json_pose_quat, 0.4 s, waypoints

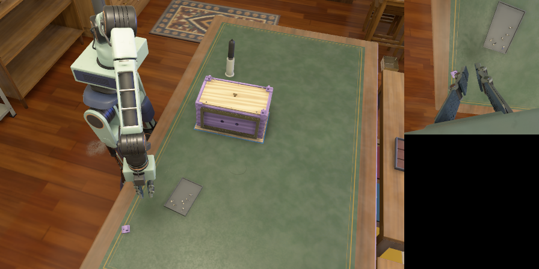R 350 -466 918, -1 0 -100, 92 39 0, 20. Base. Camera 738 -1001 2000, -20 60 -77, 95 31 -1
{"arm": {"position": [0.350, -0.466, 0.918], "rotation": [0.004, -0.551, -0.835, 0.000], "gripper": 0.020}, "base": [0.000, 0.000, 0.000]}

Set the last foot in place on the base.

{"arm": {"position": [0.312, -0.551, 0.859], "rotation": [0.003, -0.529, -0.849, 0.001]}}
